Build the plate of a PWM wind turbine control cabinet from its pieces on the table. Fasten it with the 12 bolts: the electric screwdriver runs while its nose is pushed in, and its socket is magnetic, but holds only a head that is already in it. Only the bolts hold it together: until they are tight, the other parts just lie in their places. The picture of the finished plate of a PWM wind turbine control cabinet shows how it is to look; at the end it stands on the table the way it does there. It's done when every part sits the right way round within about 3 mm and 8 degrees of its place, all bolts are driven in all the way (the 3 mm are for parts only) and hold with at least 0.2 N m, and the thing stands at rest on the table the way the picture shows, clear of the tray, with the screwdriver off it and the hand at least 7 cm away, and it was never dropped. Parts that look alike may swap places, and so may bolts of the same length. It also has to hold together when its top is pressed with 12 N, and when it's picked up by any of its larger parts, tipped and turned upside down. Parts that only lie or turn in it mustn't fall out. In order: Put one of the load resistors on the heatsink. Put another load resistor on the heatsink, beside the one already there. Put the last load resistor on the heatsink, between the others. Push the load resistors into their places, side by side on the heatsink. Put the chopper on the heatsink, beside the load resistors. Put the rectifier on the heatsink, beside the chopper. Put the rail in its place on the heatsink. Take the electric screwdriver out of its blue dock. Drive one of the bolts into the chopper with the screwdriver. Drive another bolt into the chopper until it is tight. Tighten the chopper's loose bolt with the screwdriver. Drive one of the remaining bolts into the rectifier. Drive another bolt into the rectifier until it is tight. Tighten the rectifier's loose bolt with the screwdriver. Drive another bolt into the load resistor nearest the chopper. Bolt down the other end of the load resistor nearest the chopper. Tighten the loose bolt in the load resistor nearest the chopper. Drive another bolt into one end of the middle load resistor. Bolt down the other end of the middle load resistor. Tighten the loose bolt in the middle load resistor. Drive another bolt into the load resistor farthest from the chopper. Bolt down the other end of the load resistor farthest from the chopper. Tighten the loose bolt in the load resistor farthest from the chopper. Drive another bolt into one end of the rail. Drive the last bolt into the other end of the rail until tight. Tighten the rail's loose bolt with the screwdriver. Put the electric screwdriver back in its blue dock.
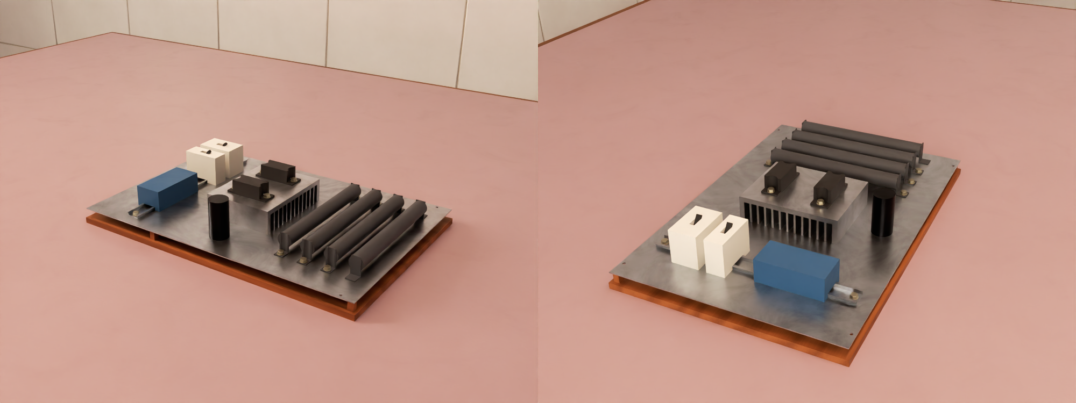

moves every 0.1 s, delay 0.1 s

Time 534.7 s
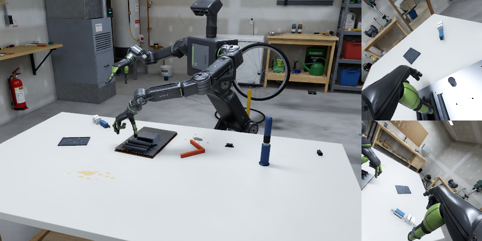C521 R404616710478594474438466429072t515488623i515606623m506543575r490540566l479539559e443601811 L427660622505600503596496474090t515506625i521399626m506402626r490460566l478461560e521596620

hold
hold
hold
hold
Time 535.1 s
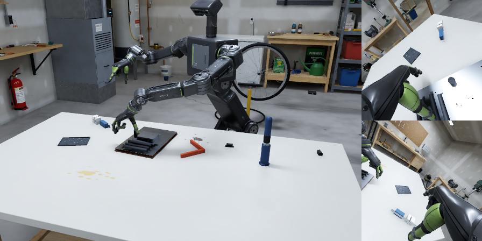C521 R404616710478594474438466429072t515488623i515606623m506543575r490540566l479539559e443601811 L427660622505600503596496474096t515513623i524395624m506394625r490460566l479461560e521596620

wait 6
L503498499500498500500t500498501i500501501m500502500
L508495499500495500500
L513493498500491500500t500495501i500505501m500505500
L517494497500486499500t500497501i500502500m500502500
